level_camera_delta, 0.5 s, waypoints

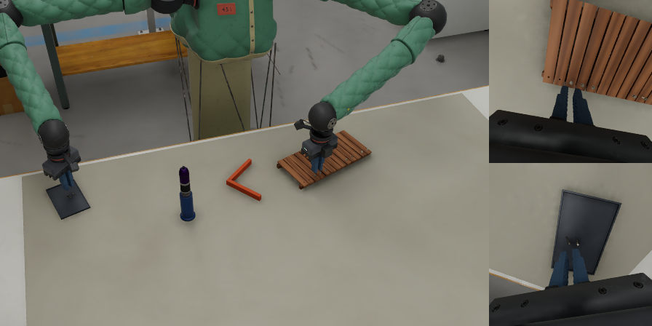R -557 1316 1324, 0 100 0, -55 0 -84, 9. L 243 1288 1379, 1 100 0, 82 -1 57, 10. Base. Camera 1357, 0 68 74, 100 -1 0

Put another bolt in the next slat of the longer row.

R503500498500551500501 L500500500 B500500500
